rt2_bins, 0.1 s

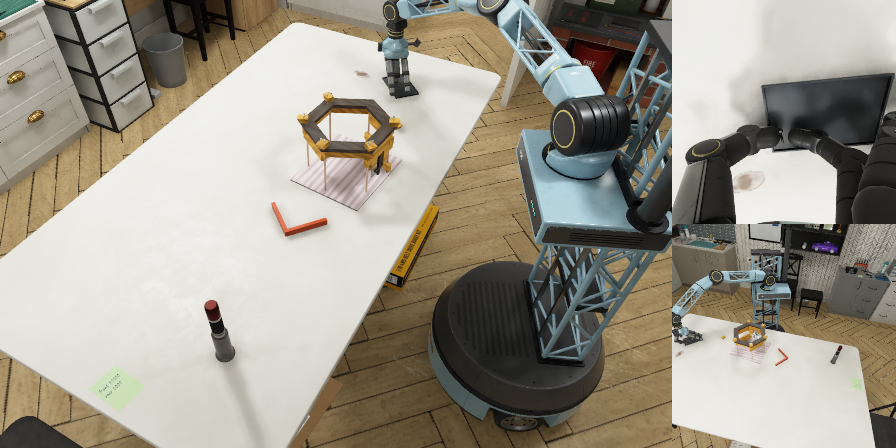R 524 -772 10, 0 2 -100, -26 97 2, 9, tips 0 -17 158, 30 125 157, 0 15 161, -30 124 157. Base. Camera 569 1095 1154, 6 -68 -73, -100 -10 0

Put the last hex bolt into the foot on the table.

0 128 129 128 128 128 128 240 128 128 128 128 128 128 128 128 128 128 128 128 128 128 128
